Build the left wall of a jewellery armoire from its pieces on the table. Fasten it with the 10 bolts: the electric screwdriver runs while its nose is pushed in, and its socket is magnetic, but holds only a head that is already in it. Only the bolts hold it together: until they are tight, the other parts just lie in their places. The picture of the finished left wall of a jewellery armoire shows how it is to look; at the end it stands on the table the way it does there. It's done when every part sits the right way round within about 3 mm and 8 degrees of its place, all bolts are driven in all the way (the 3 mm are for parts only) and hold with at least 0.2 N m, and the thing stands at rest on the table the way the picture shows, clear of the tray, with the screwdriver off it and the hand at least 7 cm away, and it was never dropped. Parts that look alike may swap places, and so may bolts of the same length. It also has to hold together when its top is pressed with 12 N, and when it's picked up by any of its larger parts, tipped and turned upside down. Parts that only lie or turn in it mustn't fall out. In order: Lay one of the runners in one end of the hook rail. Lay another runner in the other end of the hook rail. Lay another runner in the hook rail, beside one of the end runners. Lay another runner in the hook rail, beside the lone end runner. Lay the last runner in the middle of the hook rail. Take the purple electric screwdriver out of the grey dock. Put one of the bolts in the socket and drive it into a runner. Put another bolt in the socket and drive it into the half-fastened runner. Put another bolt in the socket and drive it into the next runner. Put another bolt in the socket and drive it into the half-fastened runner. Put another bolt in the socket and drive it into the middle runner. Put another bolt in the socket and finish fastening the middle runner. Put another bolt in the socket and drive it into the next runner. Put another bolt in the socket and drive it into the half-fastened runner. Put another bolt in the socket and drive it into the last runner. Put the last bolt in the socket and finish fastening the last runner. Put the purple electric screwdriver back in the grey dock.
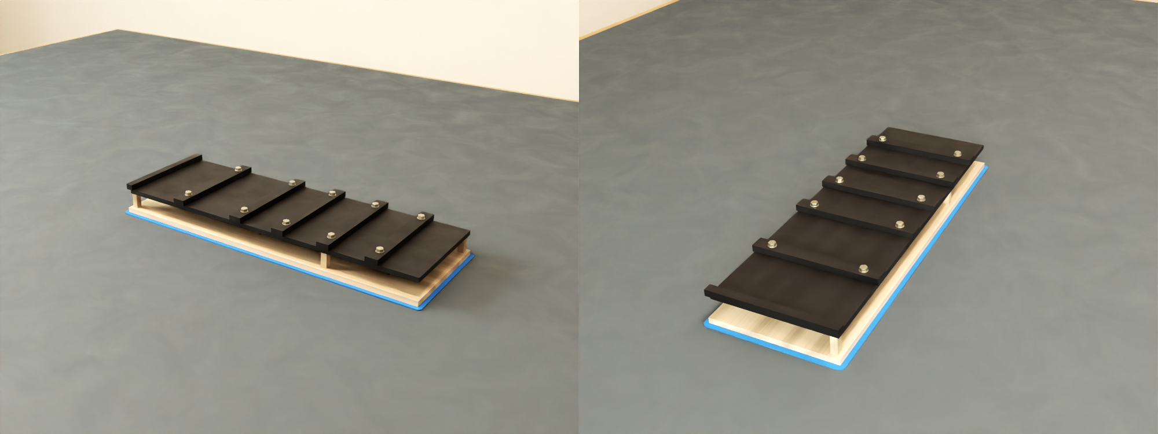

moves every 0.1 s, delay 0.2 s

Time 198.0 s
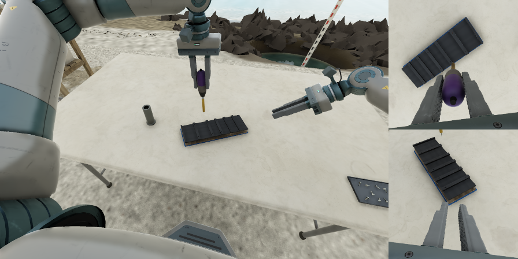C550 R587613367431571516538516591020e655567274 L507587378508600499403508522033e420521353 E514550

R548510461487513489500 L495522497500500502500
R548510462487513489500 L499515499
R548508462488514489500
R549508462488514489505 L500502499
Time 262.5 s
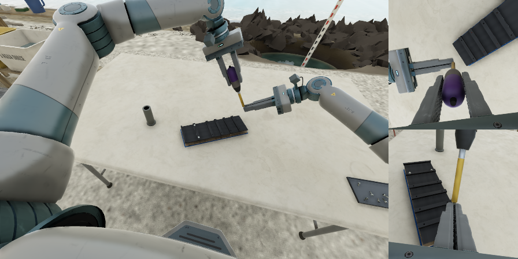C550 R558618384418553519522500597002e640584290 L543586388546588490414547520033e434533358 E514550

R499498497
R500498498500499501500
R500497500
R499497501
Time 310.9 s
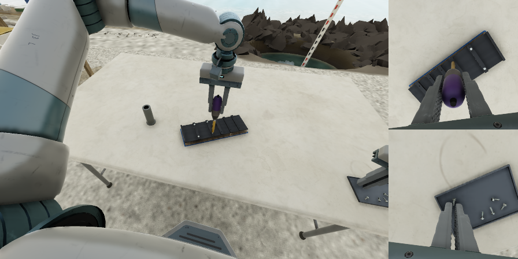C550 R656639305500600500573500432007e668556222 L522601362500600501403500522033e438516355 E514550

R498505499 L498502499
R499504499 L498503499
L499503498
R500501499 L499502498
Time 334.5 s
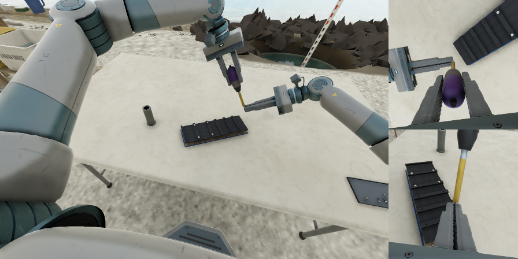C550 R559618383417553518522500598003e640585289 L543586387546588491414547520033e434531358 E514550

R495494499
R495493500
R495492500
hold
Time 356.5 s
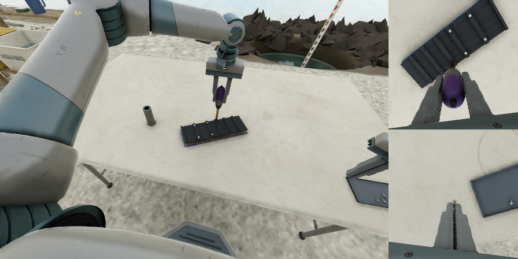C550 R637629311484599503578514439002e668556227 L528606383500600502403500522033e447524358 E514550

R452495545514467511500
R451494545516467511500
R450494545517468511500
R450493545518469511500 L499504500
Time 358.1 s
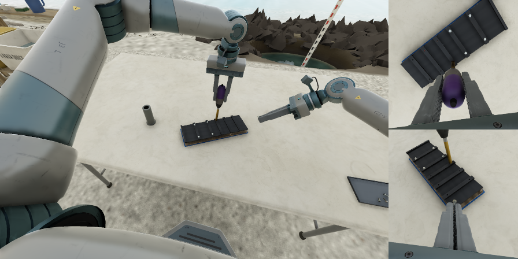C550 R573622370429568515544527586002e649576281 L528604383500600502403499522033e448521356 E514550

R480497516513492503500
R485499511509495502500
R491499506506497501500
hold
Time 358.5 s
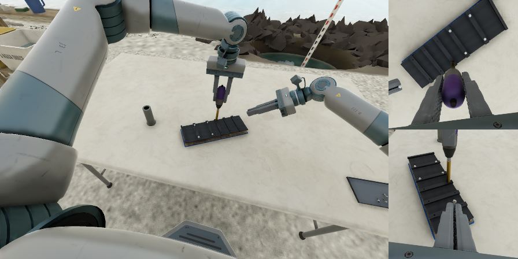C550 R561621380421559517525505597002e643582288 L528605382500600502403499522033e448522356 E514550

R498499500
hold
hold
hold
hold
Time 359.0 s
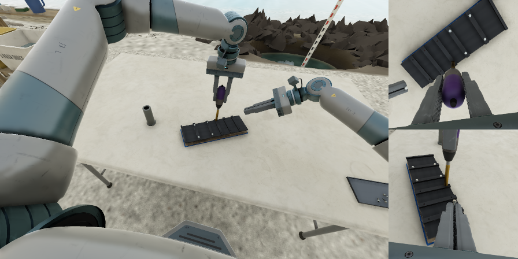C550 R559621382420557518522500598002e641583289 L528605382500600502403499522033e448522356 E514550

hold
hold
hold
hold
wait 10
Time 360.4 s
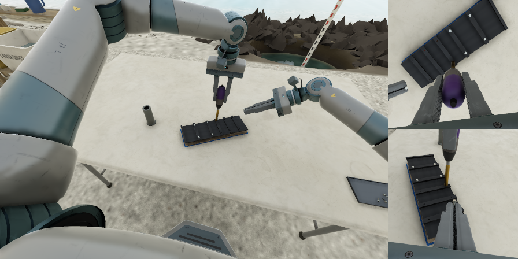C550 R559621382420557518522500598002e641583289 L528605382500600502403499522033e448522356 E514550

hold
hold
L499501499
L498503499
L498505500
L498505500
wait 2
L499503500
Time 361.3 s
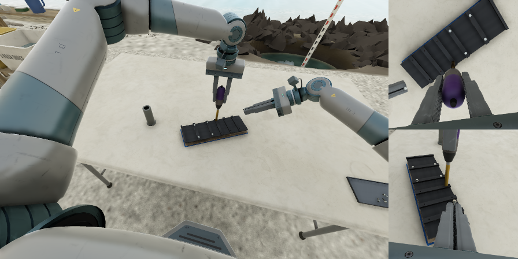C550 R559621382420557518522500598002e641583289 L528605383500600502403500522033e447522357 E514550

L498504500
hold
hold
hold
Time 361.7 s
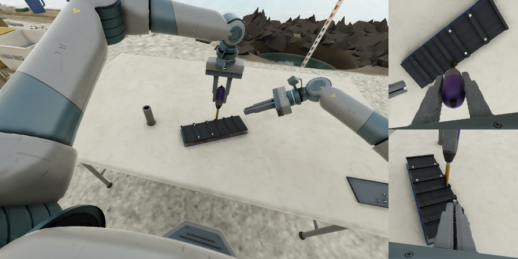C550 R559621382420557518522500598002e641583289 L528606383501600502403500522033e447523357 E514550

L499503499
hold
hold
hold
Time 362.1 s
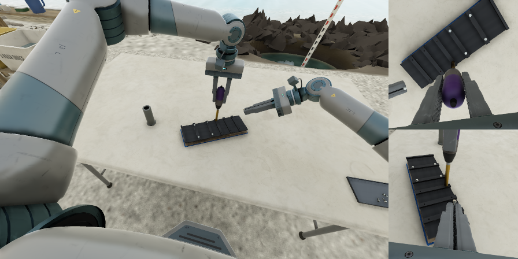C550 R559621382420557518522500598002e641583289 L528606383501600502403500522033e447523357 E514550

L498504499
hold
hold
hold
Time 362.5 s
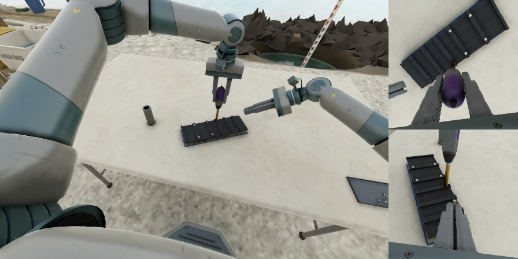C550 R559621382420557518522500598002e641583289 L528606383501600502403500522033e447523357 E514550

L498503500
hold
hold
hold
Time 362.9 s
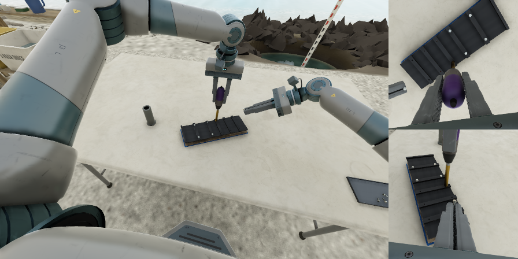C550 R559621382420557518522500598002e641583289 L528606383501600502403500522033e447523357 E514550

hold
hold
hold
hold
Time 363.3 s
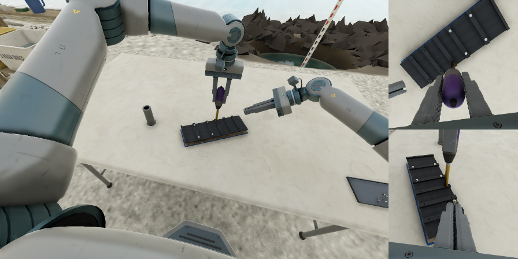C550 R559621382420557518522500598002e641583289 L528606383501600502402501521033e447523357 E514550

hold
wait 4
L497502499500500499500
L495499500499500497500
L489499501498500492500
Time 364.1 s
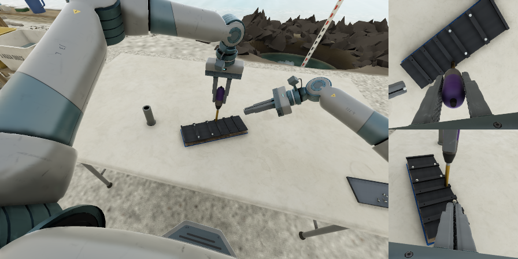C550 R559621382420557518522500598002e641583289 L528606383501600502403501522033e447523357 E514550

L484500502497500487500
L479502503496500482500
L477503504495500480500
L477504504495500481500
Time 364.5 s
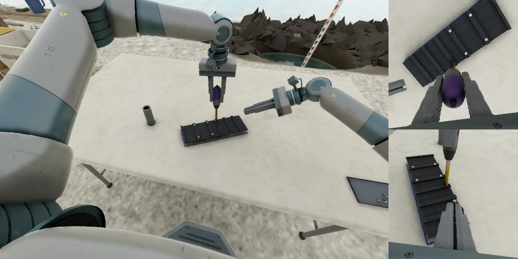C550 R559621382420557518522500598002e641583289 L524606383512599500403512522033e439525357 E514550

L479504503495500482500
L485499501496500487500
L492491500
L500477500499500498500e500493498
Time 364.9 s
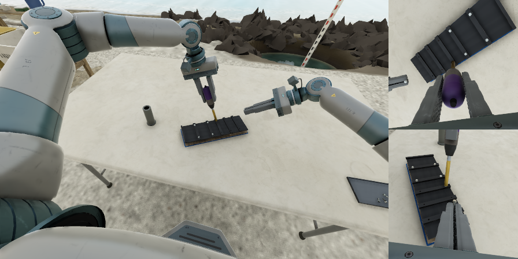C550 R559621382420558518522500598002e641583289 L518607385535594495409535521033e418534356 E514550

L506465502500500499500
L515458503500500498500
L523454504499500497500
L533456505499500496500e529484504
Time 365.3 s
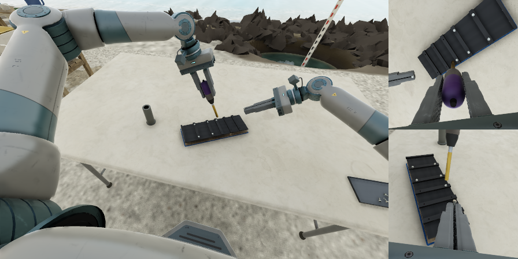C550 R559620382420558518522501598002e641583289 L517601385538592493410539520033e413533354 E514550

L540458505499500495500
L543466504500500495500
R500499499 L541477503500500495500
L534492501
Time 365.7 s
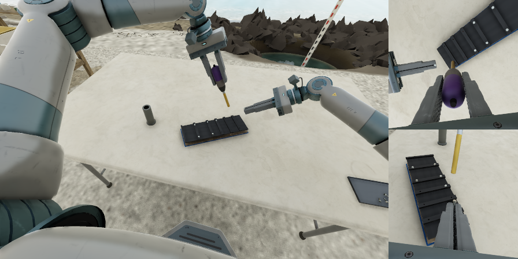C550 R559620382420558518522500598002e641583289 L529584387543590492412543520033e422527355 E514550

L525506500
L516513499e516508504
L509513498
L505507498
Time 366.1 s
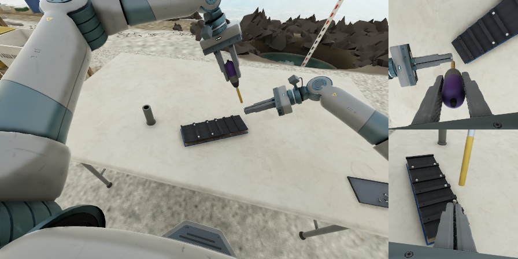C550 R559620382420558518522500598002e641583289 L540582388545589491414546520033e432527357 E514550

hold
hold
hold
hold
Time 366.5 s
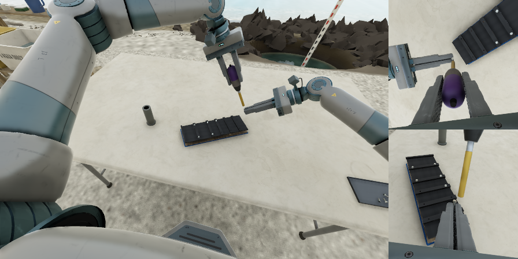C550 R559620382420557518522500598002e641583289 L543586388546589492414546520033e434529358 E514550

hold
hold
hold
hold
hold
hold
L499499499
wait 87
R499498500500500500505
R499497503
R499496505
R498495506
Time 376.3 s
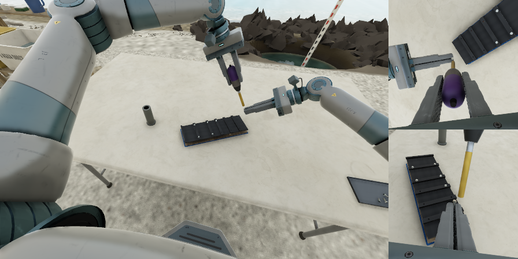C550 R559620382420557518522501598002e641583289 L543586388546589492414546520033e434529358 E514550

R498494504
R497494502
R498495501
hold
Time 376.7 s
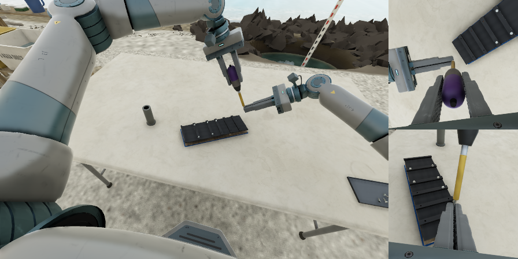C550 R559619384420557518522501598002e640582290 L543586388546589492414546520033e434529358 E514550

R498497501
R498498500
R497498498
L499499498499500499500
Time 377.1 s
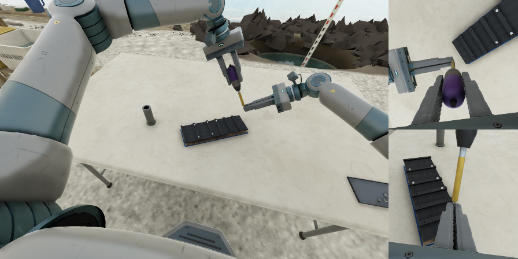C550 R559618384420558518522501598002e640582291 L543586388546589492414546520033e434529358 E514550

R498498497
R499497498
R499497500
hold
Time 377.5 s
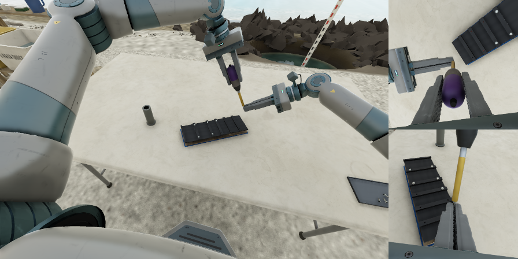C550 R558618384420558518522501597002e640582291 L543586388546589491414546520033e434529358 E514550

R498497501 L500499499
R497496500
R496495500
R496494500
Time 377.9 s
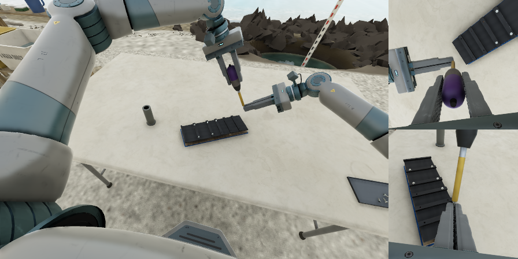C550 R558618384420558518522501598002e640582291 L543586388546588491414547519033e434529358 E514550

R495493500
R495492500
R495492499501500501505
R495492499
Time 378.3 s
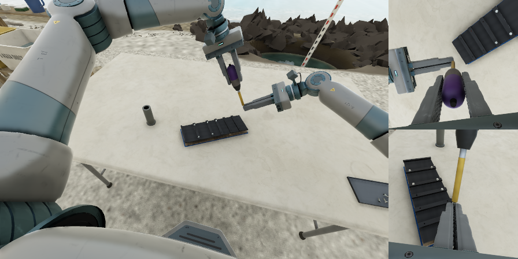C550 R558617384421558518522501598003e640581292 L542586388546589491414546520033e434529358 E514550

hold
R496494500
R497496500
R499498499
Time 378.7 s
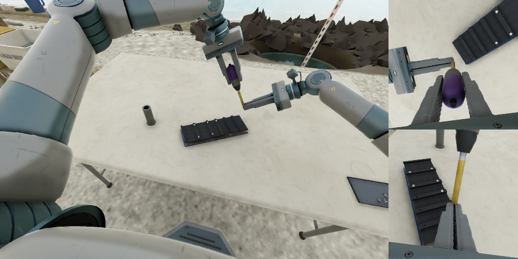C550 R557616384421558518522500597002e640581292 L542585388546588491414547519033e434529358 E514550

R500500499
R501501498
R501501498
hold
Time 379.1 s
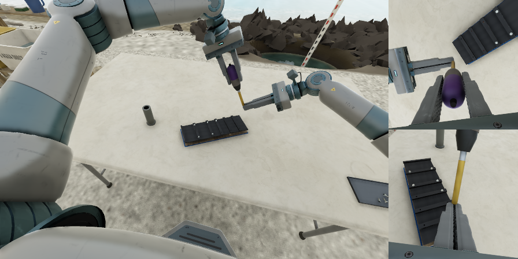C550 R558616384420558518522500597003e640581291 L543585388546588491414547519033e434529358 E514550

hold
R499499499
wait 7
R499499499500500500515
R499499499500500500509
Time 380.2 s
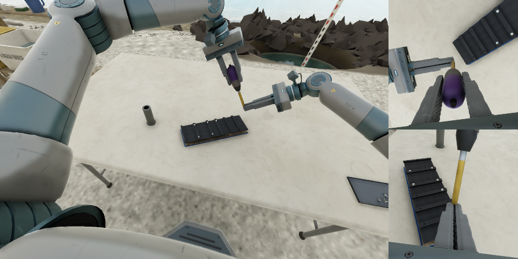C550 R558617384420557518522500597003e640582291 L543586388546588491414547519033e434529358 E514550

hold
R499499499
L498495499
L495489500
R501497498 L491484498501500502500
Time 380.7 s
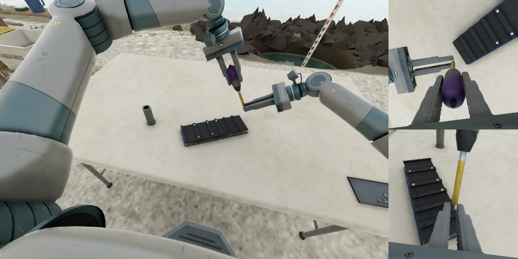C550 R558617384420557518522500597012e640582291 L543586388546588491414547519033e434529358 E514550

R506494497 L486484490502500506500
R515489494 L484490480503500511500e504475494
R527484488498501499500 L486500470504500516500
R537484481496502497503 L488508465505500520500
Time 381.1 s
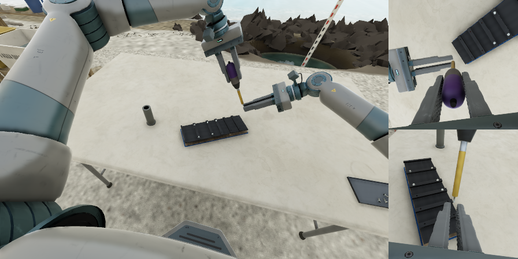C550 R558617384420557518522500598012e640581290 L541582387544589492413545520033e433526357 E514550

R544491473494504494500e523480477 L489513463505500522500
R547499467491505491500 L489517464505500522500
R548506462490506490500 L489523466505500520500
R548508461489507489505 L491528471504500517500
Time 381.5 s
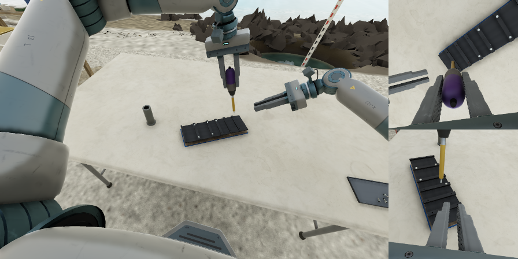C550 R568612380422559518524503597015e646577285 L537584378527596496406527521033e438516354 E514550

R548510461489508489500 L493530481503500511500e523501500
R548508462489508488503 L496527489
R548509462489508488500 L497520496
R547510462490508488500 L497512498
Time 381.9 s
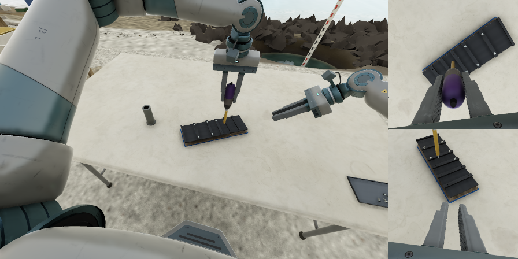C550 R585614368431570516532510594020e655570273 L533592368503600502403503522033e448512353 E514550

R546510461490508488500
R547510460490509488505
R549508459491509488500
R550508458491510488503
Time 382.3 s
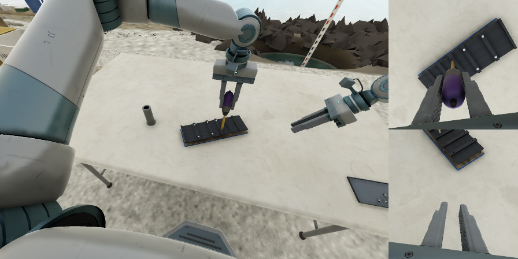C550 R604619353444582513545517588023e661565261 L533600366501600503402500522033e449515354 E514550

R549508458492510488500
R547508459492510488500
R547506460492510488500e506489470
R547505461493510488505
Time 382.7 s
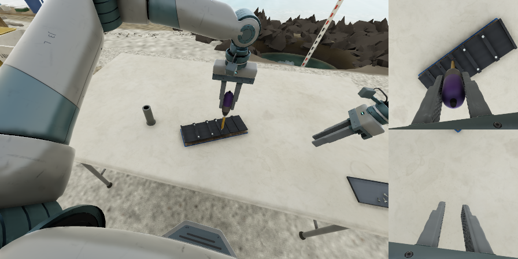C550 R621622339458590510558518580030e665562248 L533600366501600503402500522033e449515354 E514550

R546505461493510487500
R546507461494510487503
R547508461494511487500
R549509461494511487500
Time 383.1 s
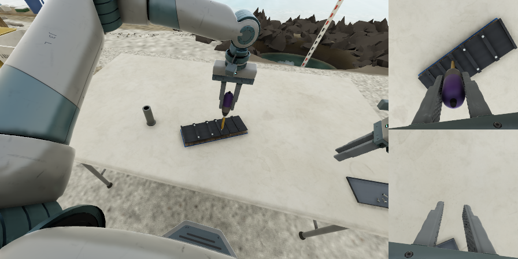C550 R638625326472596506569515570035e667559236 L533601366501600503402500522033e449515354 E514550

R549509461495511487500
R547509461496510488504
R542511464497509489500
R535513470497507492500
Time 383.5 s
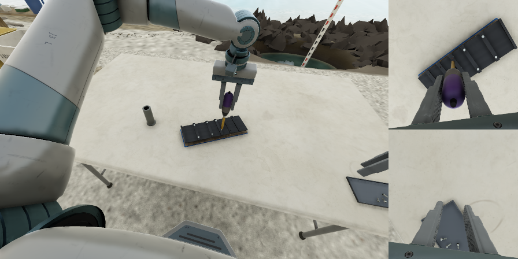C550 R655629312488599502580508560038e668557225 L533601366501600503402500522033e449515354 E514550

R525517478498504495500
R517518485499502497500
R510515491
R506509494
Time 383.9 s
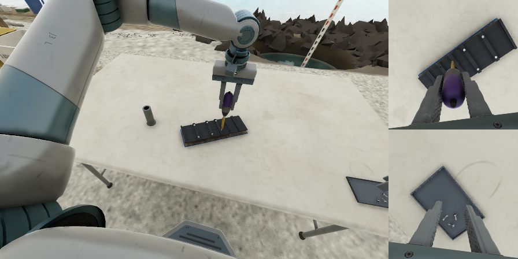C550 R669634302498600500586502552042e667556217 L533601366501600503402500522033e449515355 E514550

hold
hold
hold
hold
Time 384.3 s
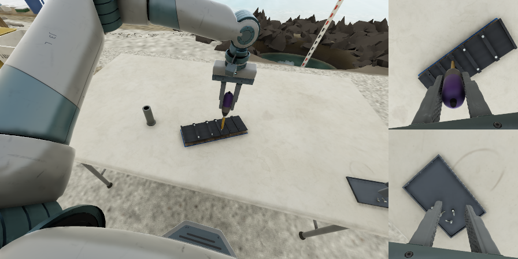C550 R672638299499600500586501551042e667556215 L533601366501600503402500522033e449515355 E514550

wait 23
R499499499500500500468 L499499498
R498502499 L500500496500500501500
R498504499500501500500 L500501494
R498506500 L500503494
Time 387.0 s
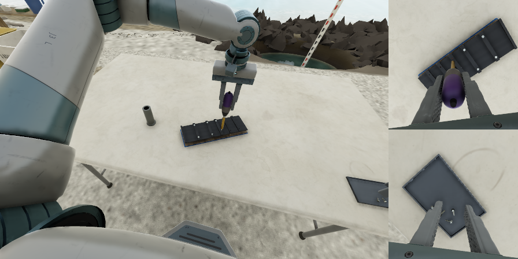C550 R672638299499600500586501551026e667556215 L533601366501600503402500522033e449515355 E514550

R499506500 L499503495
R499506500 L499503496
R499506499 L499502497
R499506499 L499502499
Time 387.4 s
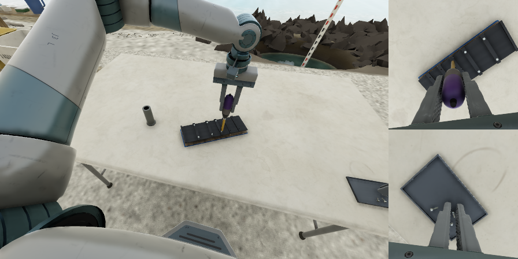C550 R672641299499600499586501551010e667557216 L533602365500600503402499522033e450516355 E514550

R499506499 L499502499
R500504499 L499504499
R500503499 L499505499
L498505499
